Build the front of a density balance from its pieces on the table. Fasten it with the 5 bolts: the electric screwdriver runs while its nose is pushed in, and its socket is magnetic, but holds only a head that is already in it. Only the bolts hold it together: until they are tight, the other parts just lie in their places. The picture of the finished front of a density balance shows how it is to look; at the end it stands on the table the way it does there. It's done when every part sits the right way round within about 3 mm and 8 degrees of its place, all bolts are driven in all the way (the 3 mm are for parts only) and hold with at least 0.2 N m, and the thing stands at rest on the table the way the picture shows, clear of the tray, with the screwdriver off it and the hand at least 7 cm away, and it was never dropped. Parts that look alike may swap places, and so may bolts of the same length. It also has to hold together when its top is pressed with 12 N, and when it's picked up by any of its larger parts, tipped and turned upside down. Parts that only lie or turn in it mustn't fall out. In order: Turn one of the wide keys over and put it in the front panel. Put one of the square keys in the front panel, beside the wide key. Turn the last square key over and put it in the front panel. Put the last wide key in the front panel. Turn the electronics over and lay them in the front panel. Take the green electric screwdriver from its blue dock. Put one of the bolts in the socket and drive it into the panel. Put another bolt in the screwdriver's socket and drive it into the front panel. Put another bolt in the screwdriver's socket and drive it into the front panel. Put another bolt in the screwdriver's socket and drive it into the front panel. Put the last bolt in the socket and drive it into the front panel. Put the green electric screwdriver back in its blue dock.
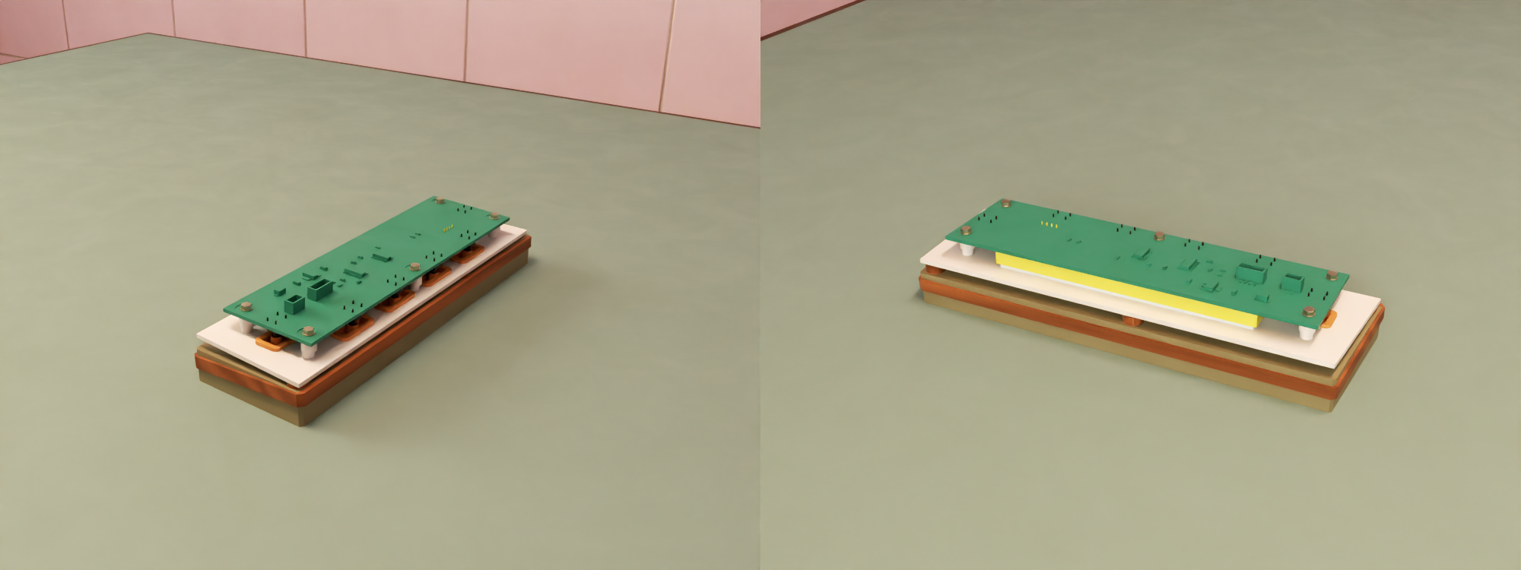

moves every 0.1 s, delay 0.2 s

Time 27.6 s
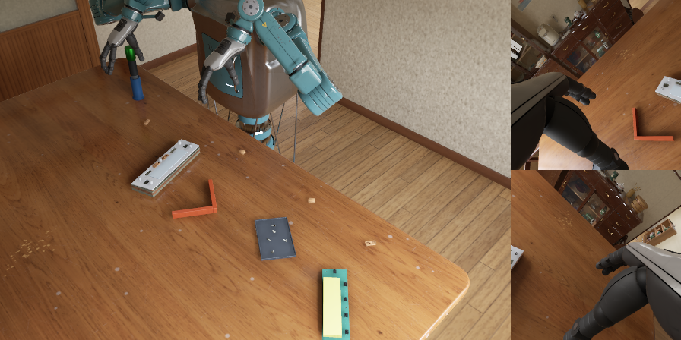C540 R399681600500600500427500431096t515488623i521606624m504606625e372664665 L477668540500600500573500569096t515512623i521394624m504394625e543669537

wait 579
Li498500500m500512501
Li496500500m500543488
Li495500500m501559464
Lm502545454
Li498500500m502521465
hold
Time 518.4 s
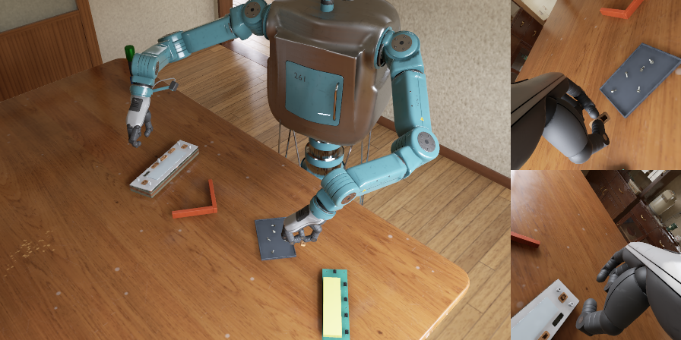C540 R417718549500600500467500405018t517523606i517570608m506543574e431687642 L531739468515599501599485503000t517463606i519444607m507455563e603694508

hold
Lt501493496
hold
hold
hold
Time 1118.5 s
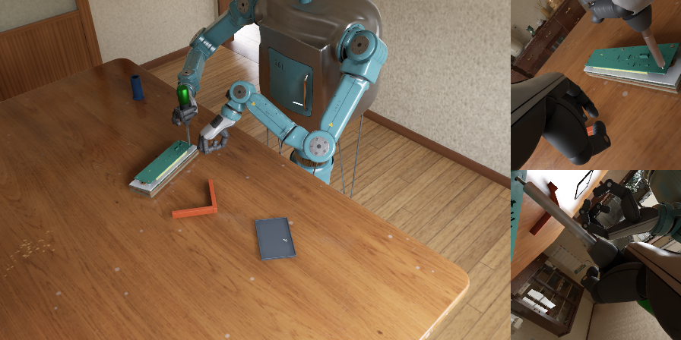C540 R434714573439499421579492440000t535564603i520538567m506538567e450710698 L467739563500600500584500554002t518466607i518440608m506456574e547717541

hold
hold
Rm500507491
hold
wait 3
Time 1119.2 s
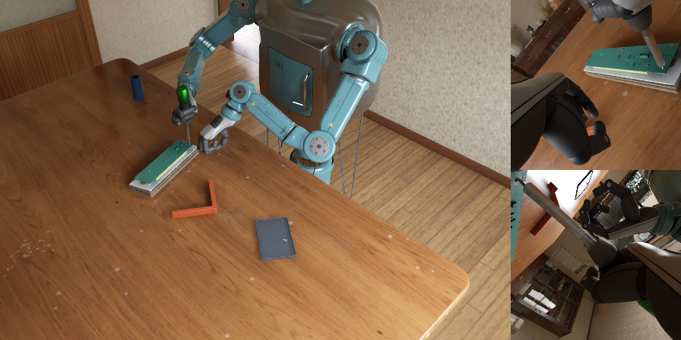C540 R434714573439500421579492439000t535564603i520538567m505538566e450710698 L467739563500600500584500554002t518466607i518440608m506456574e547717541

hold
hold
Rm500508492
hold
hold
hold
hold
hold
Ri502509490
Rm501508492
hold
hold
hold
hold
hold
hold
Ri501509490
Rm500508492
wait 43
R499500499
hold
hold
R500499499
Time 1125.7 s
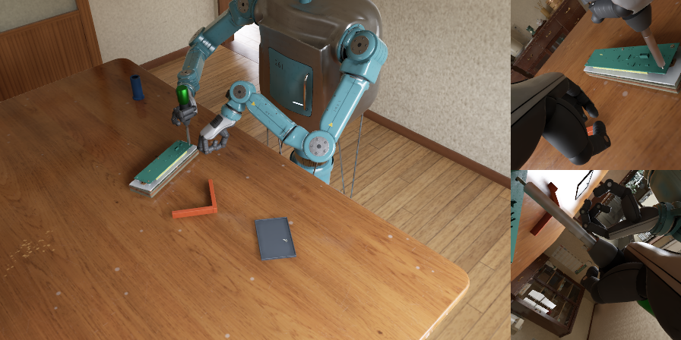C540 R433714573439500421579492439000t535564603i520538567m506538566e450710697 L467739563500600500584500554002t518466607i518440608m506456574e547717541

hold
hold
R500500500m500508493
R500500500
hold
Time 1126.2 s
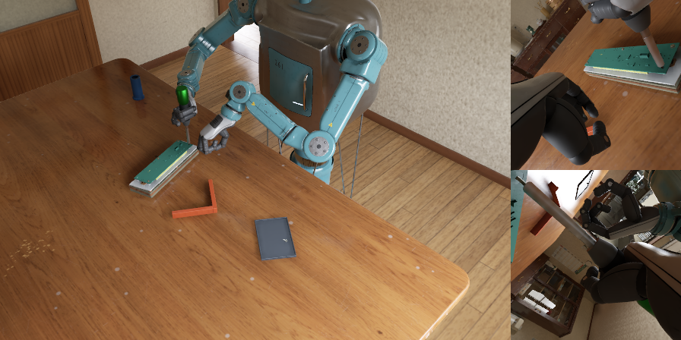C540 R433714573439499421579492439000t535564603i520538567m506538566e450710697 L467739563500600500584500554002t518466607i518440608m506456574e547717541

hold
Rm500508492
hold
hold
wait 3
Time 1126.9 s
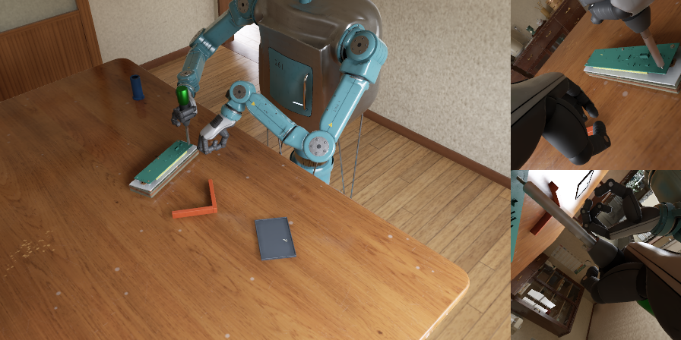C540 R433714573439499421579492440000t535564603i520538567m505538567e450711697 L467739563500600500584500554002t518466607i518440608m506456574e547717541

hold
hold
hold
hold
Rm500507491
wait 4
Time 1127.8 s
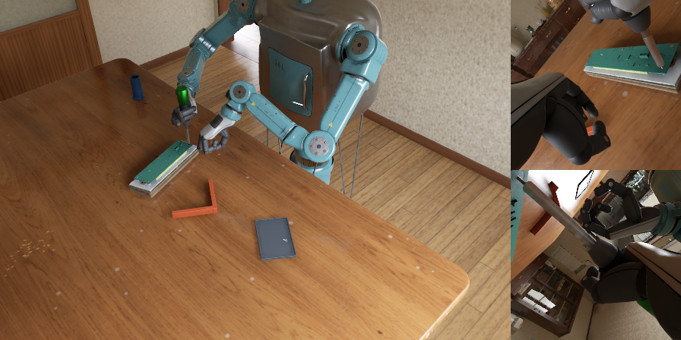C540 R433714573439499421579492440000t535564603i520538567m505538566e450711697 L467739563500600500584500554002t518466607i518440608m506456574e547717541

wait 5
Ri502509489
hold
hold
Ri501509490
hold
Rm501508492
hold
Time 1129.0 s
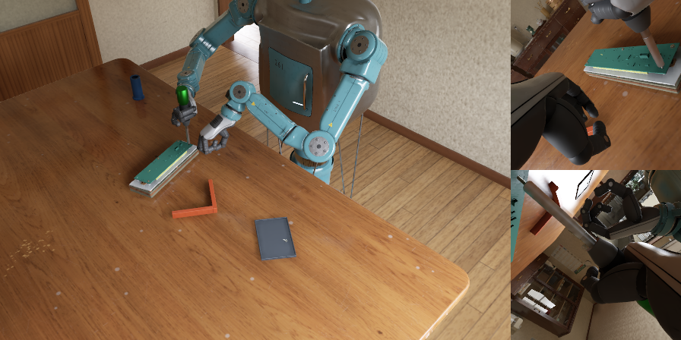C540 R433714573439499421579492440000t535564603i520538567m506537566e450711697 L467739563500600500584500554002t518466607i518440608m506456574e547717541

hold
hold
hold
hold
hold
Rm500508493
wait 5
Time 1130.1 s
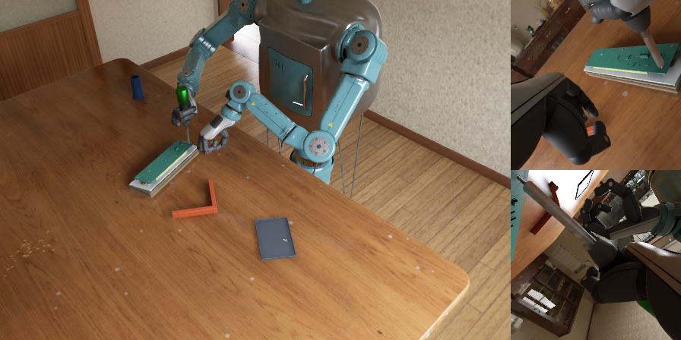C540 R433714573439499421579492440000t535564603i520538567m506538567e450711697 L467739563500600500584500554002t518466607i518440608m506456574e547717541

R500500500i501510490
R501501500
hold
Rm500508492
R501500500
R501501501
hold
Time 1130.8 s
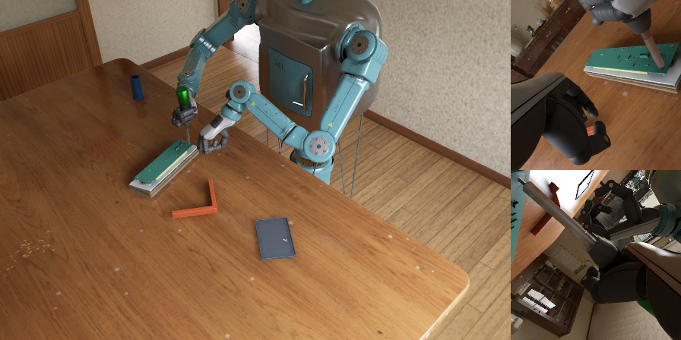C540 R433714573439499421579493440000t535564603i520538567m505538567e450711697 L467739563500600500584500554002t518466607i518440608m506456574e547717541

R500500501
R499500501
R498501500
hold
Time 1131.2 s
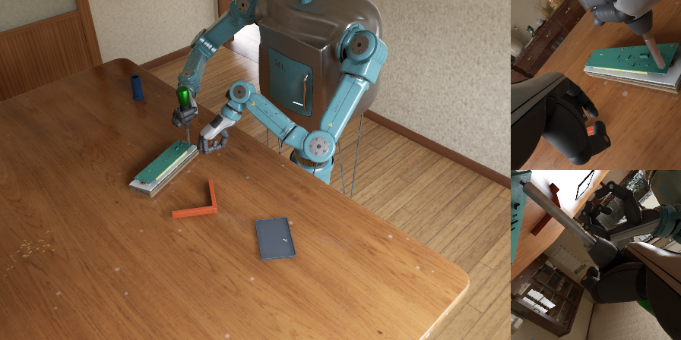C540 R434715573439499420579493440000t535564603i520538567m505538567e451711697 L467739563500600500584500554002t518466607i518440608m506456574e547717541

R499500499
R500501499
R501501498
hold
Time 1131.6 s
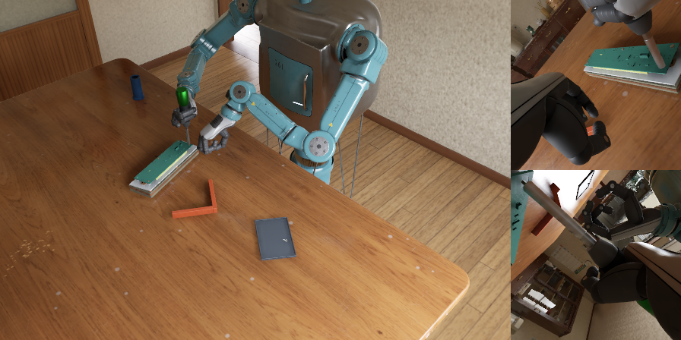C540 R433715573439499421579492440000t535564603i520538567m505538567e451712697 L467739563500600500584500554002t518466607i518440608m506456574e547717541

R501500500m500507491
R501500501i502509490
R501500501
hold
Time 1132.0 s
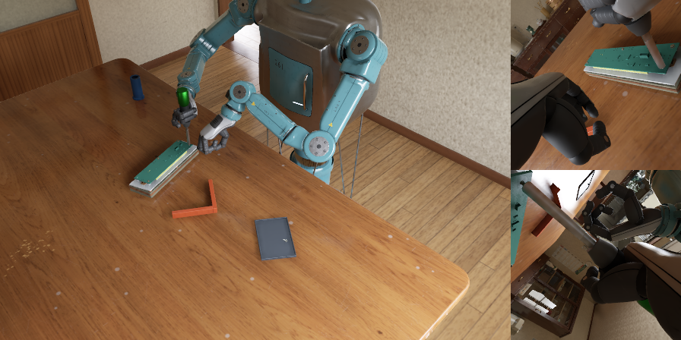C540 R434715573439500421579492439000t535564603i520538567m505538566e450711697 L467739563500600500584500554002t518466607i518440608m506456574e547717541

R500501500
R499501500
R499500500
R500500500m500508492
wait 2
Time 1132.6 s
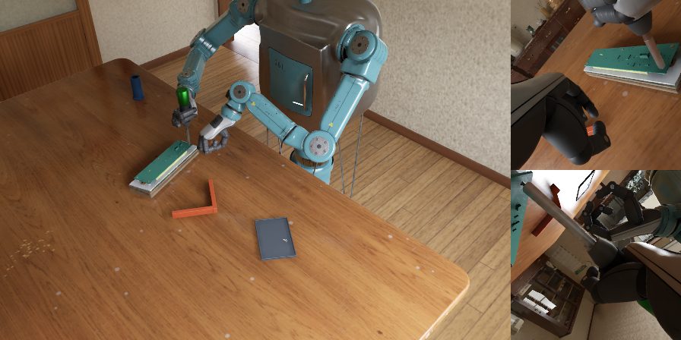C540 R433715573439500420579493440000t535564603i520538567m505538566e450711697 L467739563500600500584500554002t518466607i518440608m506456574e547717541

hold
hold
hold
hold
Rm501508492
hold
hold
hold
hold
hold
hold
hold
hold
Rm500508492
hold
Ri501510490
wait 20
R500501500
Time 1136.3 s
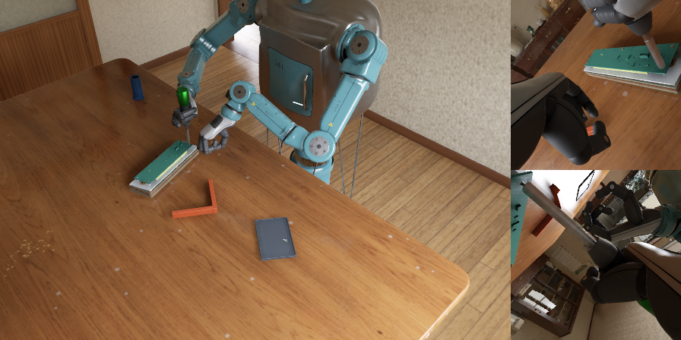C540 R434715573439500421579492440000t535564603i520538567m505538566e451711697 L467739563500600500584500554002t518466607i518440608m506456574e547717541

R500502500
R500503500
hold
Ri502509490
R500502500
R500503500
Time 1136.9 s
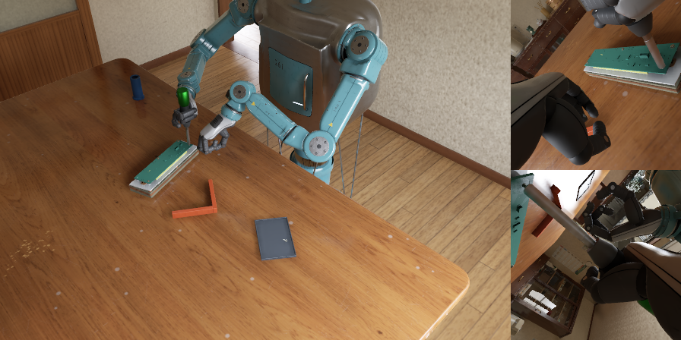C540 R433715573439500420579492440000t535564603i520538567m505538566e451711697 L467739563500600500584500554002t518466607i518440608m506456574e547717541

hold
hold
hold
hold
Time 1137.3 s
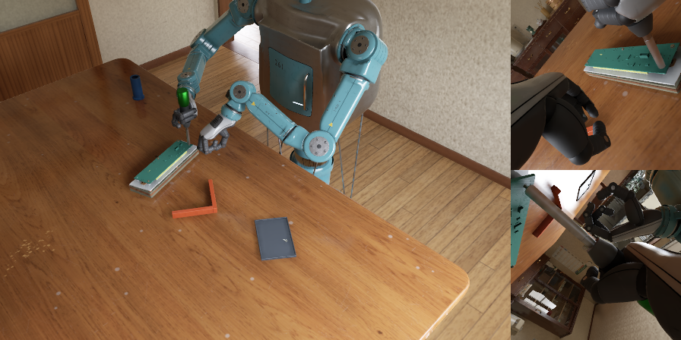C540 R433716573439500420579492440000t535564603i520538567m505538566e451711697 L467739563500600500584500554002t518466607i518440608m506456574e547717541

hold
R500503500
hold
hold
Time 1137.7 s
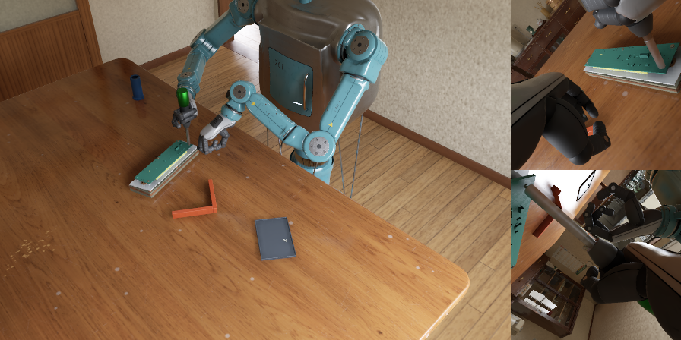C540 R433716573439500420579492440000t535564603i520538567m505538566e451711697 L467739563500600500584500554002t518466607i518440608m506456574e547717541

hold
hold
hold
hold
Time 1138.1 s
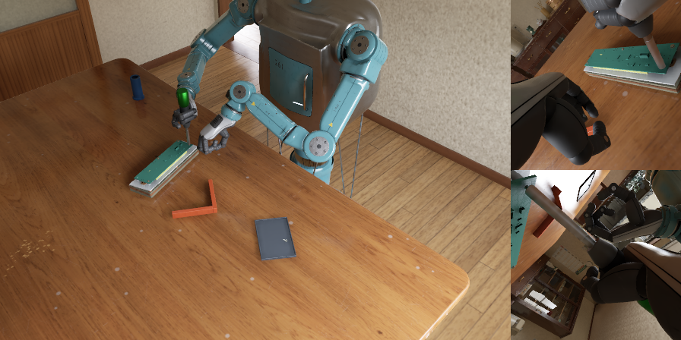C540 R433716573439500420579492440000t535564603i520538567m505538566e451712697 L467739563500600500584500554002t518466607i518440608m506456574e547717541

R501503500
hold
hold
R500502500
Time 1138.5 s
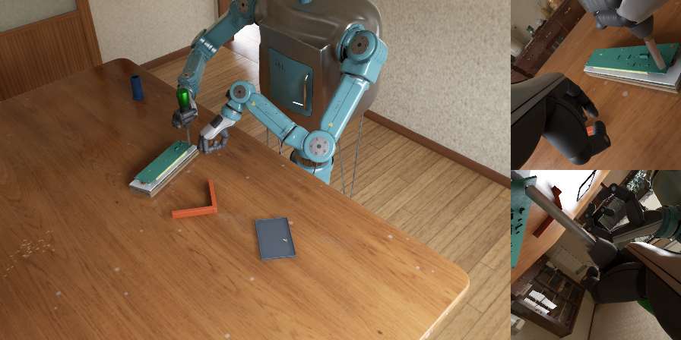C540 R433716573439500420579492440000t535564603i520538567m505538566e451712697 L467739563500600500584500554002t518466607i518440608m506456574e547717541

hold
R500503500
hold
hold
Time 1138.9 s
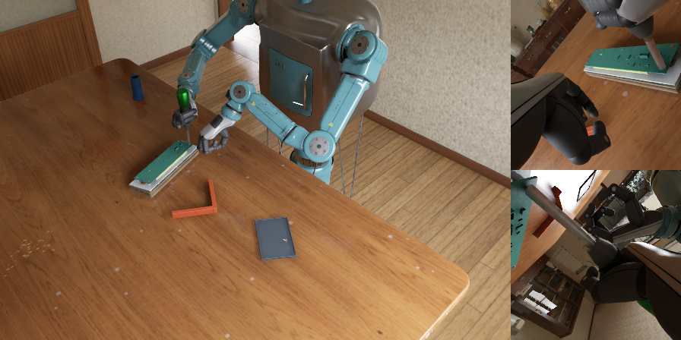C540 R433716573439500420579492440000t535564603i520538567m505538566e451712697 L467739563500600500584500554002t518466607i518440608m506456574e547717541

hold
hold
hold
R500503500i501510490
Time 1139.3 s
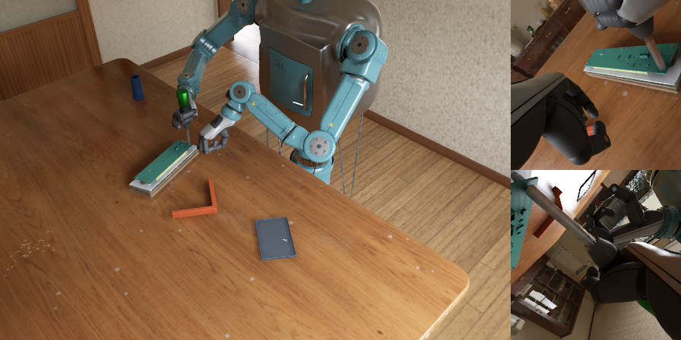C540 R433717573439500420579492440000t535564603i520538567m505538566e451712697 L467739563500600500584500554002t518466607i518440608m506456574e547717541

hold
hold
hold
Ri501509490
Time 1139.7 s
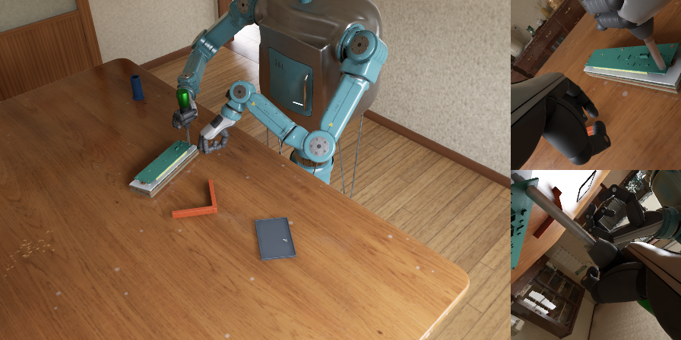C540 R433717573440500420580492440000t535564603i520538568m505538567e451712697 L467739563500600500584500554002t518466607i518440608m506456574e547717541

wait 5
Ri502509489
hold
R500501500
R500500500499500500500
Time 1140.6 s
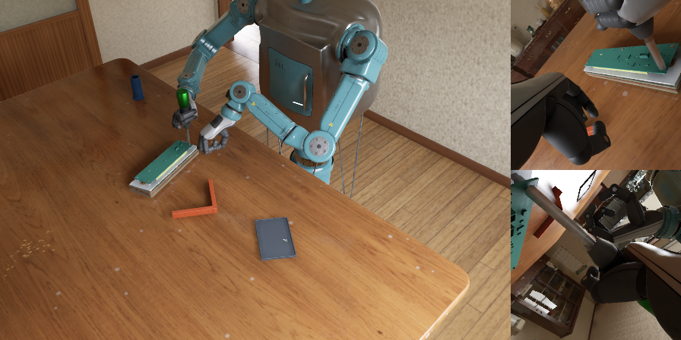C540 R433717573439500421579492439000t535564603i520538568m505538567e452712697 L467739563500600500584500554002t518466607i518440608m506456574e547717541

R498501500499500498500
R495502500499500496500
R492502501499500493500
R491502501499500491500
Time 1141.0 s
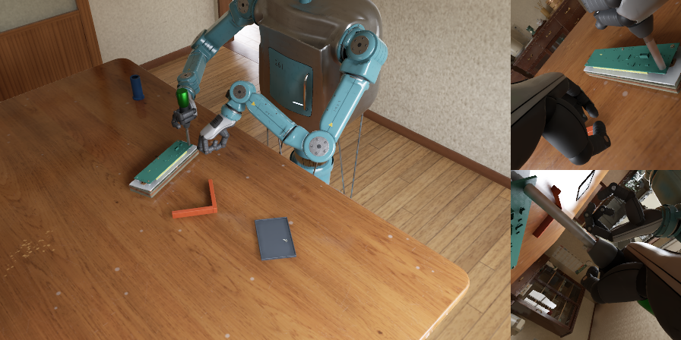C540 R433716573439501421579491439000t535564603i520538567m505538567e451712697 L467739563500600500584500554002t518466607i518440608m506456574e547717541

R490502501498500491500m501507491
R490502501498500491500
R491502501499501491500
R491502501499501491500
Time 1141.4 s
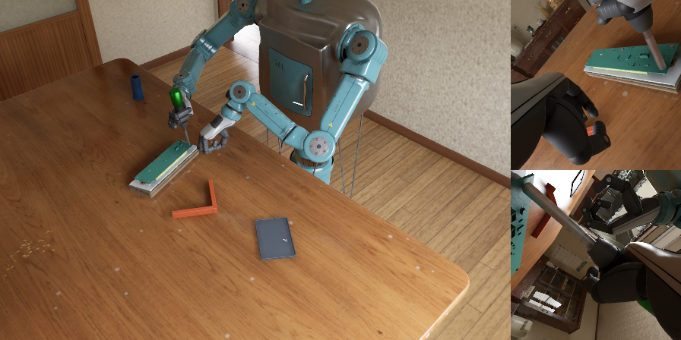C540 R429717573440507420578481440000t535564603i520538567m506538566e451712697 L467739563500600500584500554002t518466607i518440608m506456574e547717541

R492501501499500491500
R493501501499500492500
R494502501499500493500
R496503500500500495500
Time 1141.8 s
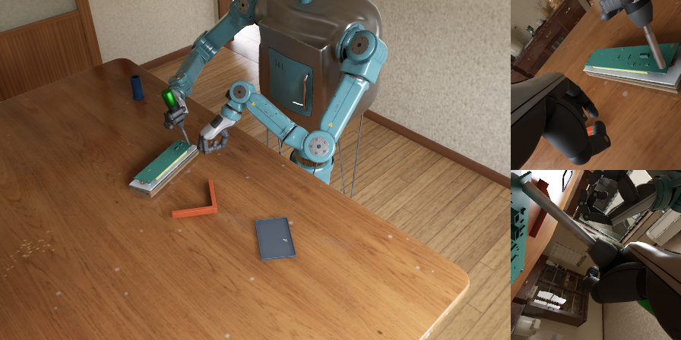C540 R426719574441513420574471440000t535564603i520538567m506538566e452713696 L467739563500600500584500554002t518466607i518440608m506456574e547717541

R498503500
Rm500508492
L500500500
R500501500
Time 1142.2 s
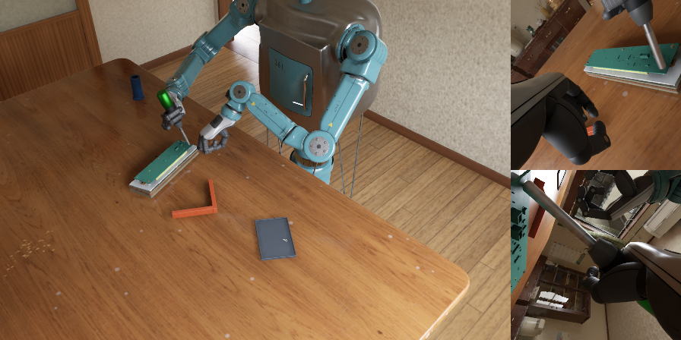C540 R424720574442516420573466440000t535564603i520538567m506538566e452713695 L467739563500600500584500554002t518466607i518440608m506456574e547717541

hold
hold
Re498498500
hold
